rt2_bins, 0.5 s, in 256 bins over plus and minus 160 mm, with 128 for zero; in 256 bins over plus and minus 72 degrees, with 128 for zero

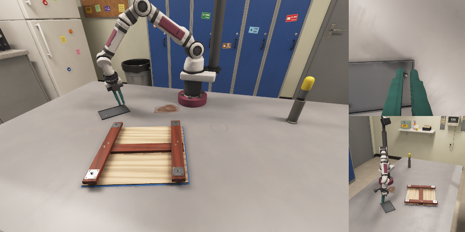R 178 -367 33, -21 2 -98, -69 70 17, 10. Camera 867 158 434, -81 -26 -52, -29 96 -2

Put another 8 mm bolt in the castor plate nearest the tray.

0 127 129 119 128 128 128 222
